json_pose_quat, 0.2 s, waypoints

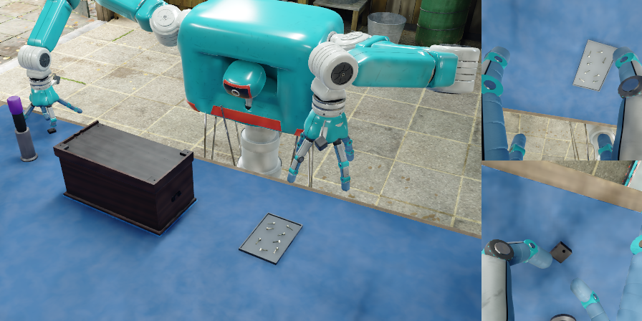R 293 -583 33, 0 0 -100, 49 87 0, 31, tips 0 -22 111, 96 0 109, 0 22 111, -96 0 108. L 461 329 254, 0 0 -100, 83 -56 0, 126, tips 0 72 123, 72 0 123, 0 -72 123, -72 0 123. Base. Camera 1286 547 837, -75 -36 -56, -43 90 0
{"right": {"position": [0.293, -0.583, 0.033], "rotation": [0.002, -0.256, -0.967, -0.002], "gripper": 0.031, "thumb": [0.000, -0.022, 0.111], "index": [0.096, 0.000, 0.109], "middle": [0.000, 0.022, 0.111], "ring": [-0.096, 0.000, 0.108]}, "left": {"position": [0.461, 0.329, 0.254], "rotation": [0.000, -0.882, -0.471, -0.001], "gripper": 0.126, "thumb": [0.000, 0.072, 0.123], "index": [0.072, 0.000, 0.123], "middle": [0.000, -0.072, 0.123], "ring": [-0.072, 0.000, 0.123]}, "base": [0.000, 0.000, 0.000]}

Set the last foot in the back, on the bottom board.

{"right": {"position": [0.291, -0.584, 0.021], "rotation": [-0.001, -0.243, -0.970, 0.002], "gripper": 0.030, "index": [0.095, 0.000, 0.109]}, "left": {"position": [0.461, 0.323, 0.245], "rotation": [0.000, -0.884, -0.467, -0.001], "gripper": 0.116, "thumb": [0.000, 0.068, 0.124], "index": [0.065, 0.000, 0.125], "middle": [0.000, -0.066, 0.125], "ring": [-0.066, 0.000, 0.125]}}
